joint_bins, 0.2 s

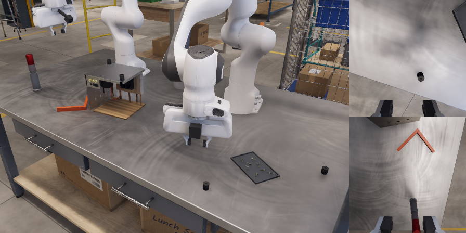R joints 6 -28 -8 147 -4 61 90, 450 -379 1091, 0 0 -100, 100 1 0, 38. L joints 16 20 -26 125 15 38 2, 607 464 902, 0 0 -100, -39 92 0, 38. Camera 1266 853 1408, -71 -51 -48, -58 81 0

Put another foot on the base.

128 128 128 128 128 128 128 123 114 151 133 114 143 122 122 120
